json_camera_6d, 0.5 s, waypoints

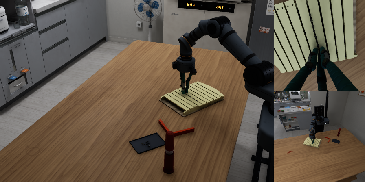R 270 0 1820, 3 88 48, -44 44 -78, 10. Base. Camera 945, -2 -87 -49
{"arm": {"position": [0.270, 0.000, 1.820], "rotation": [0.898, 0.187, -0.398, -0.439, 0.441, -0.783], "gripper": 0.010}, "base": [0.000, 0.000, 0.000]}

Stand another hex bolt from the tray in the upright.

{"arm": {"position": [0.270, 0.002, 1.820], "rotation": [0.901, 0.184, -0.392, -0.432, 0.442, -0.786], "gripper": 0.014}, "base": [0.000, 0.000, 0.000]}
